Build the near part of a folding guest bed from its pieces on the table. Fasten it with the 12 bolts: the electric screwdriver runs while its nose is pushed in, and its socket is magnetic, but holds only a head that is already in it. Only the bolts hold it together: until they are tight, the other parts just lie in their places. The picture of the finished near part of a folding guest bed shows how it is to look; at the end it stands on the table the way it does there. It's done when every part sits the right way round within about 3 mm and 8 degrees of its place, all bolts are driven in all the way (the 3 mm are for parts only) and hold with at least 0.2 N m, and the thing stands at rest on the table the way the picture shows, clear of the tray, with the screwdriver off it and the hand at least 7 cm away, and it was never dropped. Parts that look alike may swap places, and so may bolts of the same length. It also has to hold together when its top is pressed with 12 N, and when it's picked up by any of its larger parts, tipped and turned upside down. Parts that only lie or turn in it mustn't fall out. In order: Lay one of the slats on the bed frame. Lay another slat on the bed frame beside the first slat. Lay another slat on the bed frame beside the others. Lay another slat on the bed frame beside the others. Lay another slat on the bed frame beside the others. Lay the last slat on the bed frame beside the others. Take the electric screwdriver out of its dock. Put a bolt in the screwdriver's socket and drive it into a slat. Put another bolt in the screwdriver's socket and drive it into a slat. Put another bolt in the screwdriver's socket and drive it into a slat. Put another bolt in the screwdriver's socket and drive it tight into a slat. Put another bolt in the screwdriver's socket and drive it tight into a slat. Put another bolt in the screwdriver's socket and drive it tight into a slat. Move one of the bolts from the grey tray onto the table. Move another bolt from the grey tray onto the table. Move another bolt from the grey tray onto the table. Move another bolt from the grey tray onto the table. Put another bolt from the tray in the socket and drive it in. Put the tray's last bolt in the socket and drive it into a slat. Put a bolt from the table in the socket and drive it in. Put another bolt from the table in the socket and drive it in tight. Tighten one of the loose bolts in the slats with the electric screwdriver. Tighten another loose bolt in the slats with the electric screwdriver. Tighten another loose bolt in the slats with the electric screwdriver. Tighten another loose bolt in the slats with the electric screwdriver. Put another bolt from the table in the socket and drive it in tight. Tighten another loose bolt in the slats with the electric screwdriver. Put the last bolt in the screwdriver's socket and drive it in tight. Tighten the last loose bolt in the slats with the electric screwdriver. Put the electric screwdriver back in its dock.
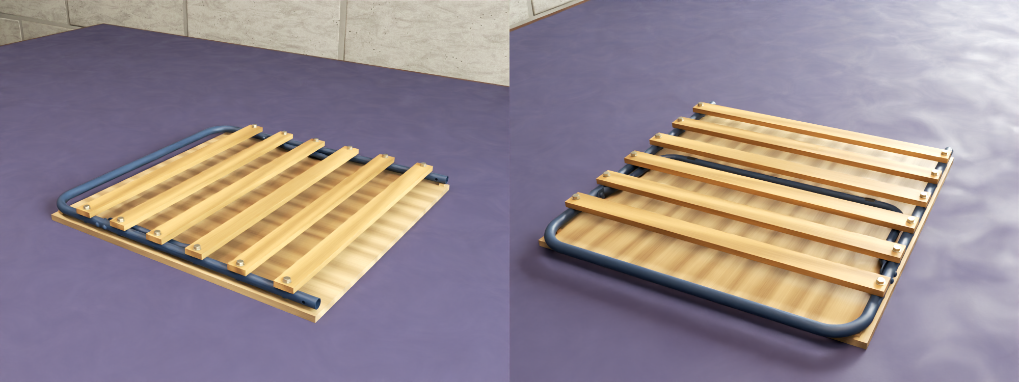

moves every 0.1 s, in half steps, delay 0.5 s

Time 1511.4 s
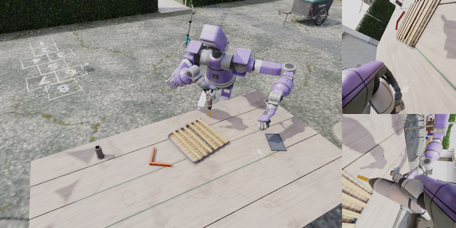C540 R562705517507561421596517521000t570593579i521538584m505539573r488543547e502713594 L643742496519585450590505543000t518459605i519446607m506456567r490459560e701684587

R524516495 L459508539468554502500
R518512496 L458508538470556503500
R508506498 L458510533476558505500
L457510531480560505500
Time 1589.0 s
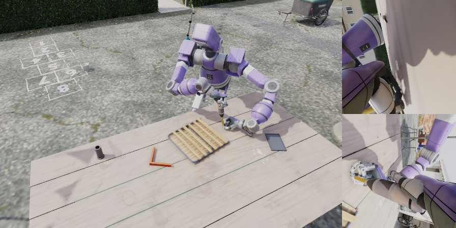C540 R580718515524558422594508534000t571593579i521536583m505538573r488543547e501721587 L586764527411546500500500400000t518459606i519446607m507457567r490459560e664701552

hold
R500500500
R500500500
R500502500
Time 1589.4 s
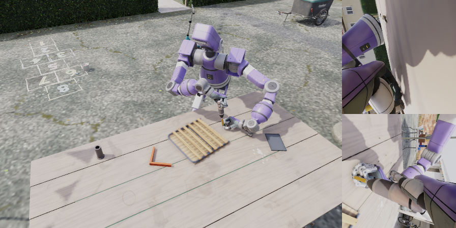C540 R580721516524558422594508534000t571593579i521536583m505538573r488543547e501723588 L586764527411546500500500400000t518459606i519446607m507457567r490459560e664701552

R500502500
R500502500
hold
R502500499
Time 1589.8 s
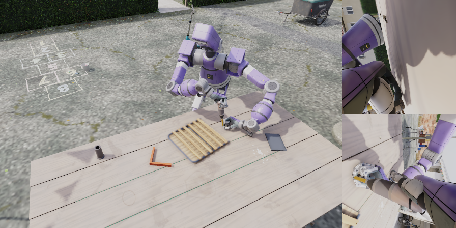C540 R581721516524558422594508534000t571593579i521536583m505538573r488543547e501723588 L586764527411546500500500400000t518459606i519446607m507457567r490459560e664701552

hold
R500500500
hold
hold
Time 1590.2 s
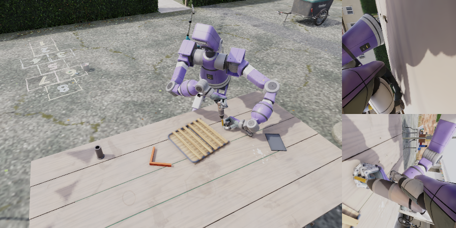C540 R581722516524558422594508534000t571593579i521536583m505538573r488543547e501724588 L586764527411546500500500400000t518459606i519446607m507457567r490459560e664701552

Lt501498499
Lt501496498i501504498m500499499r500500499
Lt501495498m500499498r500499497
Lm500500497
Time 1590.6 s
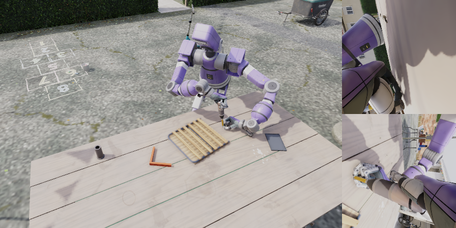C540 R581722516524558422594508535000t571593579i521536583m505538573r488543547e501723588 L586764527411546500500500400000t518459606i519446607m507457567r490459560e664701552

Lm500500497r500499497
Lt501495497m500499498
hold
Lm500499499
hold
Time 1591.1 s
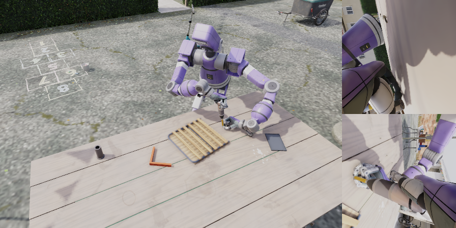C540 R581722516524558422594508535000t571593579i521536583m505538573r488543547e501724588 L586764527411546500500500400000t518459606i519446607m507456565r490458558e664701552

R502504499
R501506497
R502508499
hold
R502508499
R502508499500500500500
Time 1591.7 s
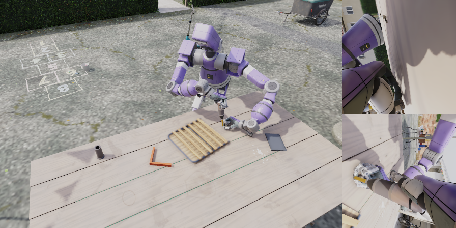C540 R581722516524558422594508535000t571593579i521536583m505538573r488543547e501724588 L586764527411546500500500400000t518459606i519446607m507455563r490457556e664701552

R502506499
hold
hold
hold
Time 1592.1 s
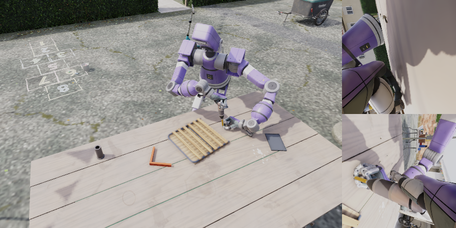C540 R581723516524559423593508535000t571593579i521536583m505538573r488543547e501724588 L586764527411546500500500400000t518459606i519446607m507455563r490457556e664701552

hold
hold
hold
hold
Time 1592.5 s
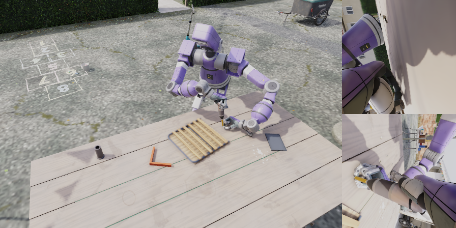C540 R581723516524559423593507535000t571593579i521536583m505538573r488543547e501724588 L586764527411546500500500400000t518459606i519446607m507455563r490457556e664701552

R500500500
R498496501 Lt502495497
R497492499
R497488499
R498482501
R496478502
R495476498
R495478494 Lt500497499
R497480488 L500504500
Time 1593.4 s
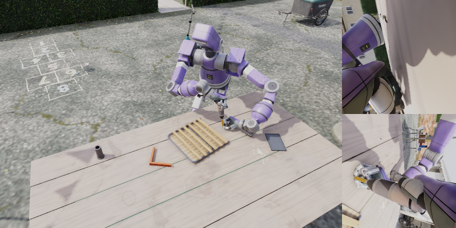C540 R581723516524559423593508535000t571593579i521536583m505538573r488543547e501724588 L586764527411546500500500400000t518459606i519446607m507455563r490457556e664701552

R499484489 Lt500496498i500504498
hold
hold
hold
